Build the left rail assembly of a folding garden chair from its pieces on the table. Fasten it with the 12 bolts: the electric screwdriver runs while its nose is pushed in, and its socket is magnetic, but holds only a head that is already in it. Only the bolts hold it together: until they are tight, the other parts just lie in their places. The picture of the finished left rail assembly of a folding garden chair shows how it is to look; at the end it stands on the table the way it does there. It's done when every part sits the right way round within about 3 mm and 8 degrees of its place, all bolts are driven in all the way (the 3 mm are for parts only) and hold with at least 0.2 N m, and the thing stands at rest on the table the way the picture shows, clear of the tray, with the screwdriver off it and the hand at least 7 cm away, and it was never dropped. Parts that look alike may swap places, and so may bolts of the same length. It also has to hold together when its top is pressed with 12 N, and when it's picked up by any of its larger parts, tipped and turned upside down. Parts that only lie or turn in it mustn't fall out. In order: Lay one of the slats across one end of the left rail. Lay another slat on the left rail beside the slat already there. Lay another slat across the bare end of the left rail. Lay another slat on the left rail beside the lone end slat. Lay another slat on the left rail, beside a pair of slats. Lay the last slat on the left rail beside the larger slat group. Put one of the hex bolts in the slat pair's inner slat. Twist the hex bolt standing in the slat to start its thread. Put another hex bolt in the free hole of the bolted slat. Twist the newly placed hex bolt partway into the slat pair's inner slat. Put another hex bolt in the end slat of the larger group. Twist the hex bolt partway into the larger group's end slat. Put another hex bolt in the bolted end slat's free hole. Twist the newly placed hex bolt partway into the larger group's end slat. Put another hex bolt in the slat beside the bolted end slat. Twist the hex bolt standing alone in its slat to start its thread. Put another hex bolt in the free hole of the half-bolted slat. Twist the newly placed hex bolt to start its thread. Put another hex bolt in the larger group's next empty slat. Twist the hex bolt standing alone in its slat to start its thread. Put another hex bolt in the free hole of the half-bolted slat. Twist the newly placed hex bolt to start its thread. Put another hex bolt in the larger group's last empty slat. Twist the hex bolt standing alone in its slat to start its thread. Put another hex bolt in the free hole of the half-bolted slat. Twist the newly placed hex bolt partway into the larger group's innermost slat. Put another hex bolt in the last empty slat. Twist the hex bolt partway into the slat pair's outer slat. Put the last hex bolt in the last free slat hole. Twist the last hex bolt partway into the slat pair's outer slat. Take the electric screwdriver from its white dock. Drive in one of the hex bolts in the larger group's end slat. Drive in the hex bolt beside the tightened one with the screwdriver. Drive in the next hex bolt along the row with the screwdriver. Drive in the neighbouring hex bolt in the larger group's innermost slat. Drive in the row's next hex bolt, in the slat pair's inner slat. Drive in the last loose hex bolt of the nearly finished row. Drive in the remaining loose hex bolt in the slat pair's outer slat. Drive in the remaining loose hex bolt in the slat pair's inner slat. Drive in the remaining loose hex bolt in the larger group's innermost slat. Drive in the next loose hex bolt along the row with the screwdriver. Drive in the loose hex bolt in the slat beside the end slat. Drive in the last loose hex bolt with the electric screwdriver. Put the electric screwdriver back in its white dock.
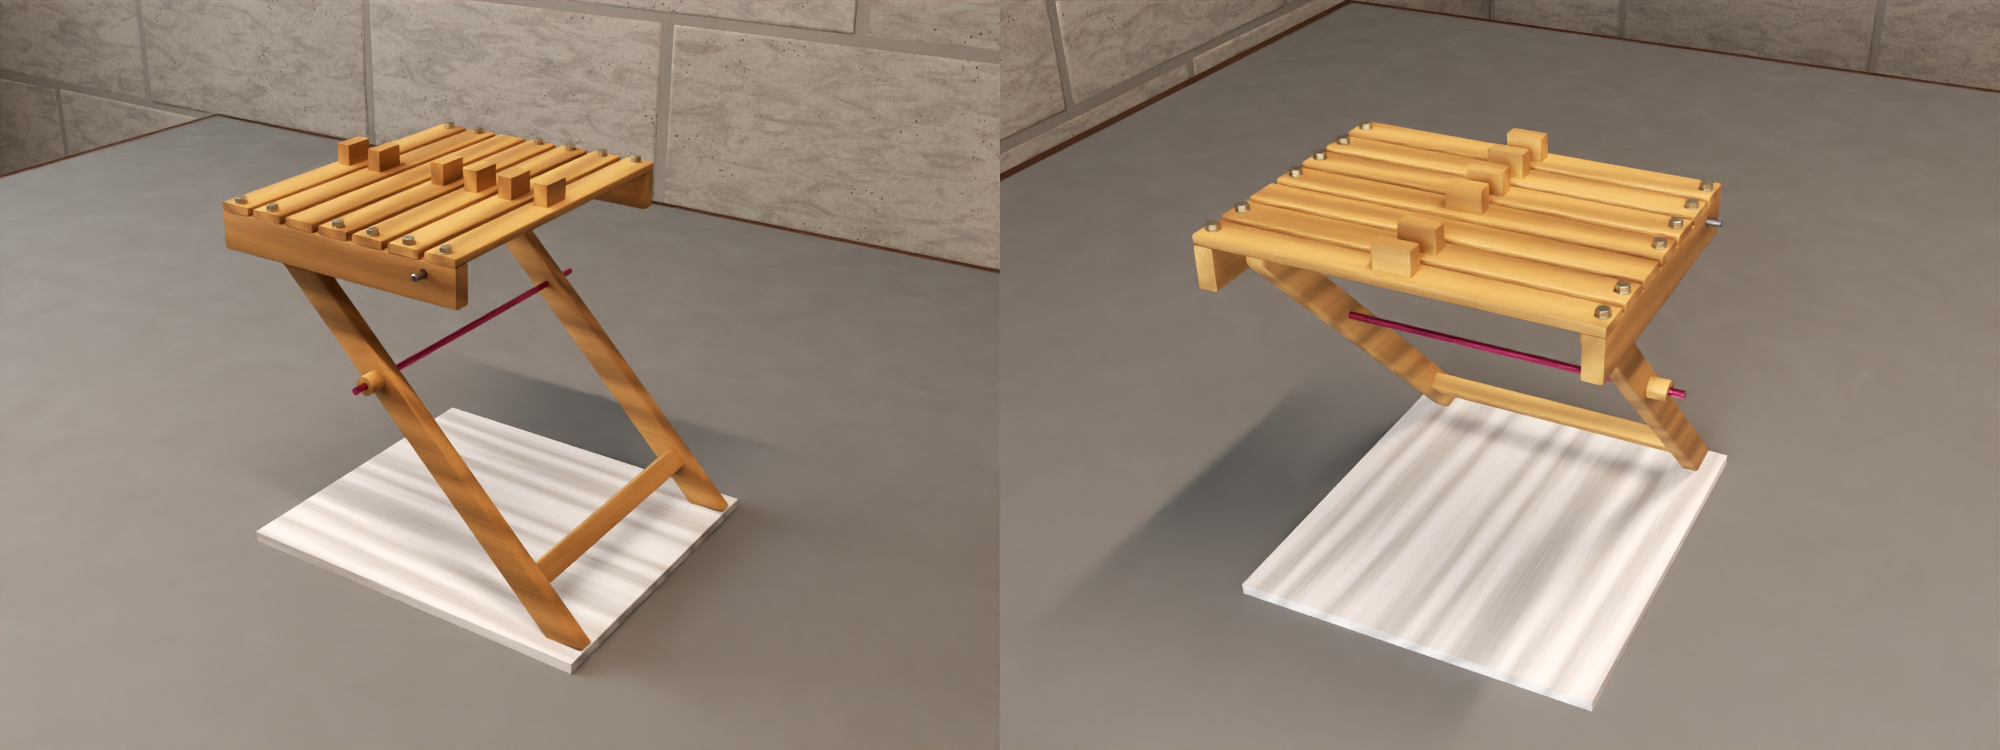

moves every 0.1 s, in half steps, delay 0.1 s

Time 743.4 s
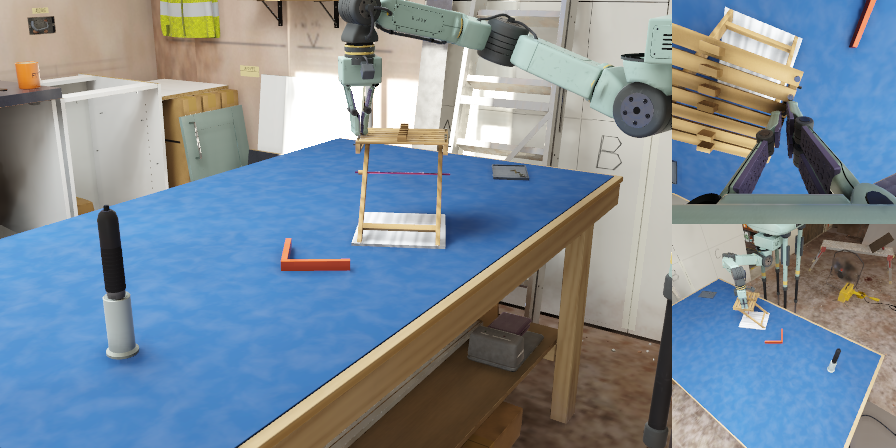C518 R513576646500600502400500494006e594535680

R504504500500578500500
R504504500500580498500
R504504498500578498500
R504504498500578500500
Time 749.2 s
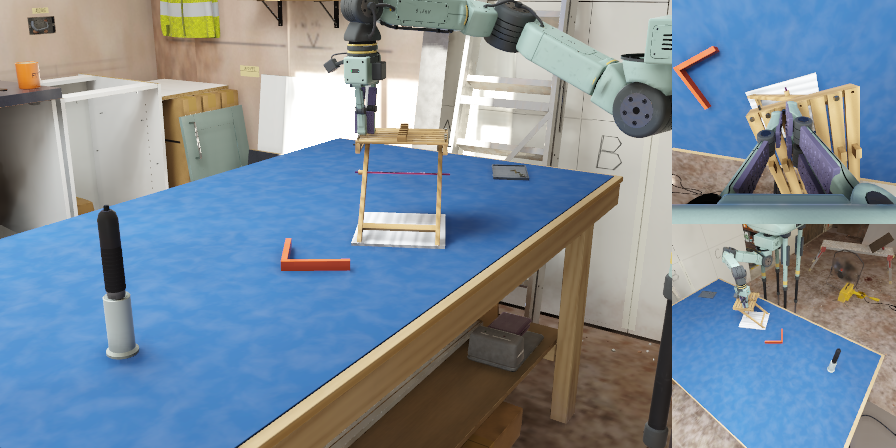C518 R515576644501600499540500592005e597527678

hold
hold
hold
hold
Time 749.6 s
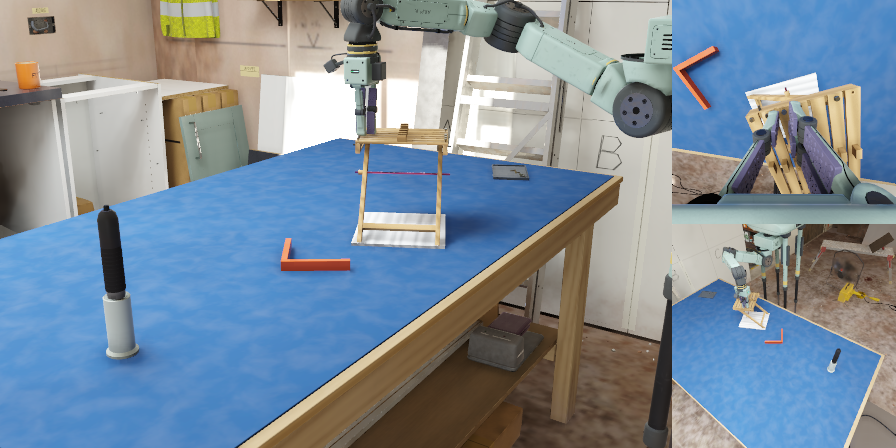C518 R515576644501600499540500592012e597527678

hold
hold
hold
hold
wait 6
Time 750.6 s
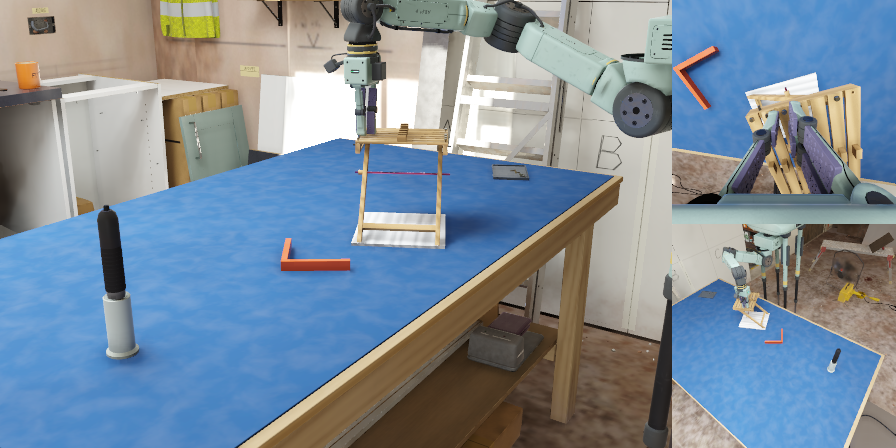C518 R515576644501600499540500592012e597527678

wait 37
R500494500
R500488500
R504482504
R512480512500502500503
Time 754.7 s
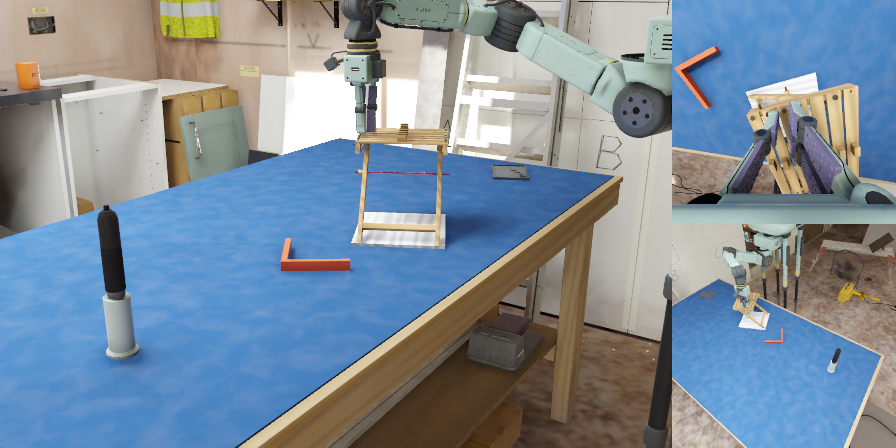C518 R515574644501600499540500592012e597527678

R526480526
R542484540e538494534
R554492556502500498496
R562500566502502498500
